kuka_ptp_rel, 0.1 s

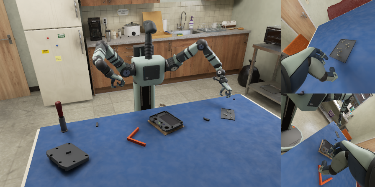R joints 170 35 -12 91 -25 -80 -83, 413 -329 1037, 0 0 -100, 0 100 0, 18, tips 14 18 90, 14 60 92, 6 36 62, -8 34 55. L joints 147 33 -51 102 -42 -3 -8, 445 504 842, 16 -34 -93, -89 -45 0, 18, tips 14 -18 91, 14 -61 92, 5 -37 62, -8 -33 55. Torso joints 603. Base. Camera 1678 -509 1615, -87 23 -44, 27 96 -3

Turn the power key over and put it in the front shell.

R: GRIP(17.9)
L: PTP_REL {A1 0.66, A2 3.37, A3 -1.79, A4 -2.96, A5 -0.87, A6 -1.25, A7 0.86}
